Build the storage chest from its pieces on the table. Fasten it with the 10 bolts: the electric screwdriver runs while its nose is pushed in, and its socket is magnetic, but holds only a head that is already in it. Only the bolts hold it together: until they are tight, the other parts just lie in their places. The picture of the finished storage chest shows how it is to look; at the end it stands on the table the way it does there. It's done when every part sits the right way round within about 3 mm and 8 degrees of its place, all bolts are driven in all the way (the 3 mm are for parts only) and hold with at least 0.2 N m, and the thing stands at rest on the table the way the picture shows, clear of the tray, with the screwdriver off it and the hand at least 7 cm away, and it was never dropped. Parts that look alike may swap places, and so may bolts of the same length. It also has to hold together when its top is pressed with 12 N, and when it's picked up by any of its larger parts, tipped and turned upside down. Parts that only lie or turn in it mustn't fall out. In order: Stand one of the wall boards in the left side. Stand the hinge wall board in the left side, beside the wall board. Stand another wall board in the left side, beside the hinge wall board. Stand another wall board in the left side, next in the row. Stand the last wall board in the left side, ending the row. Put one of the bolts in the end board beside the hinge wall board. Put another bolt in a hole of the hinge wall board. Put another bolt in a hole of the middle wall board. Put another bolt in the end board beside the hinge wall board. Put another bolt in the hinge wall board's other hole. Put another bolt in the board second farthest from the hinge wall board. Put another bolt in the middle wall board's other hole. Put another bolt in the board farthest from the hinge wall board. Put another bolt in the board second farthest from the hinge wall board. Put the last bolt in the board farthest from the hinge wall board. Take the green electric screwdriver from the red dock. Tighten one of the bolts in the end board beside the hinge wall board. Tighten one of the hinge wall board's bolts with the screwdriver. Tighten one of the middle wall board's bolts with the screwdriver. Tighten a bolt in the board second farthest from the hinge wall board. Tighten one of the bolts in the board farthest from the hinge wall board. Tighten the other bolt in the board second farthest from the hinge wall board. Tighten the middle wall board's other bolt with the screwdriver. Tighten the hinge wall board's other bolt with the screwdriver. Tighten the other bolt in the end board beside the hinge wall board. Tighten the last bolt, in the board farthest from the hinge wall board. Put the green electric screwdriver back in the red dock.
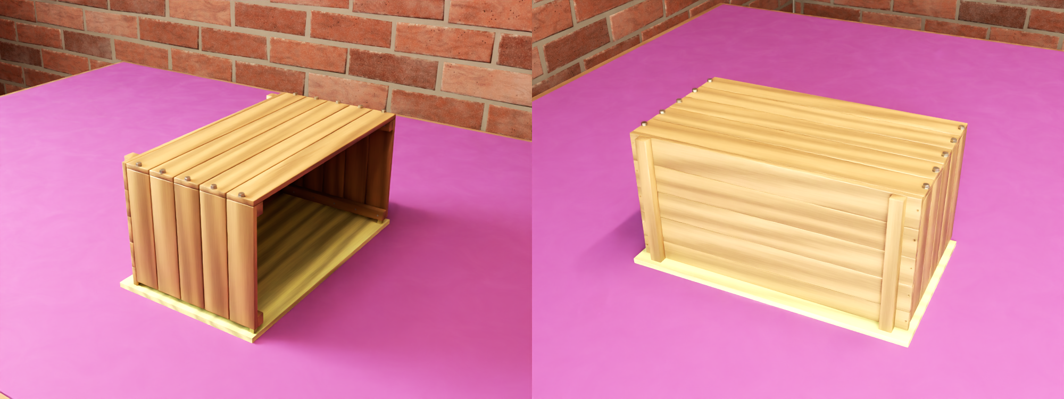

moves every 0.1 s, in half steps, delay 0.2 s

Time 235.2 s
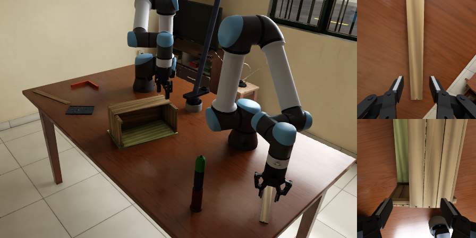C529 R486670606498600500449499586083 L593709469500600500594500466046

L500524500
L500520500
hold
L500504500
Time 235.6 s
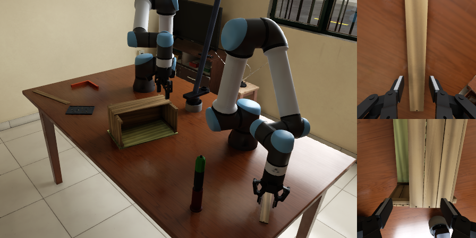C529 R486670606498600500449499586083 L593716469499600500594501467046

hold
hold
hold
hold
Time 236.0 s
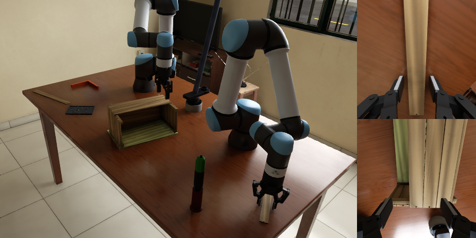C529 R486670606498600500449499586083 L593717469499600499594500467046

hold
hold
hold
hold
hold
hold
hold
hold
hold
hold
hold
L500498500
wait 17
L500500500500500500491
hold
hold
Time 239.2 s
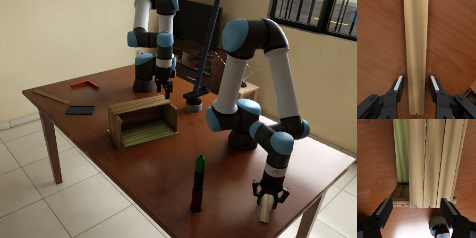C529 R486670606498600500449499586083 L593716469499600499594500467046

hold
L500500500500500500494
hold
hold
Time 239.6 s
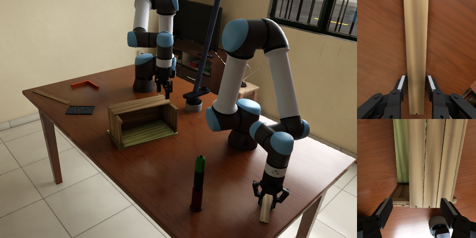C529 R486670606498600500449499586083 L593716469499600499594500467037

L500500500500500500490
L500500500500500500490
L500500500500500500490
hold
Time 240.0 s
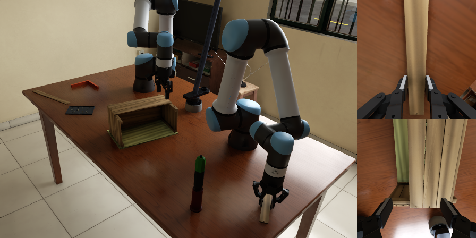C529 R486670606498600500449499586083 L593716469499600499594501467031

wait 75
R500492500 L500490500
R500482500 L499480498
R495472503500504500500 L498462501
R488466507500510500500 L497446504500504500500
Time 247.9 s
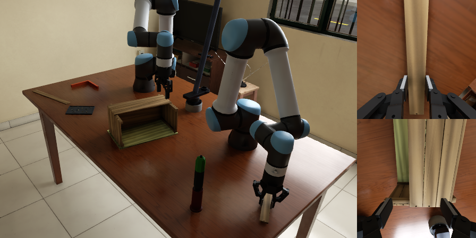C529 R486669606498600500449499586083 L593715469499600499594500467031

R473478513500522500500 L491438509500512500500
R456494520500534500500 L485438518502520499500
R441508525502544499500 L475440530502530499500
R432512530500552500495 L467436539500544500500
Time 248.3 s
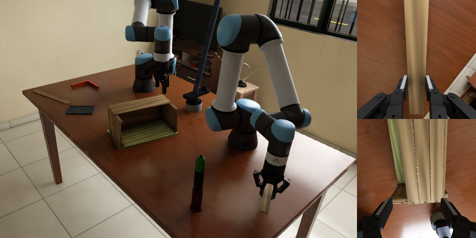C529 R481664608498600500460500592083 L592703470499600499592500461031

R427514533500556500500 L462434543500552500500
R425514534500554500495 L459436545503554501500
R422514533500556500500 L455436547503554501500
R422514532501556502497 L453438548502556499500
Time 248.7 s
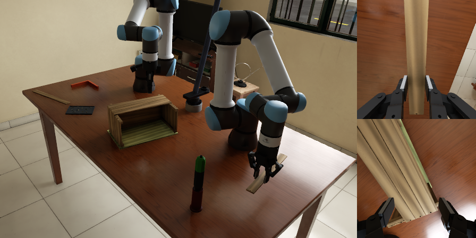C529 R464667616499600500503500600076 L583688480499600498571499429031

R423512531501554502500 L453446548502556499500
R426512531501554502497 L453450548503554501500
R424514532501556502500 L451454552503556501500
R422516533501556502497 L448460556502556499500
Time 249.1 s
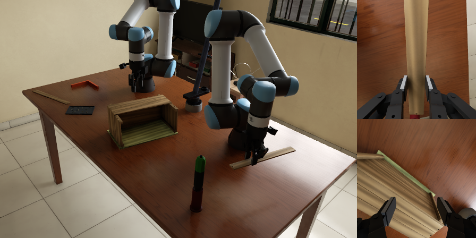C529 R447670623500600501544500590071 L573675491499600499536499407031

R423516535498556501500 L444466560502556499500
R430516534498554501500 L443476563503554501500
R427516533501556502500 L442482564503556501500
R426516531501554502496 L441488564503554501500
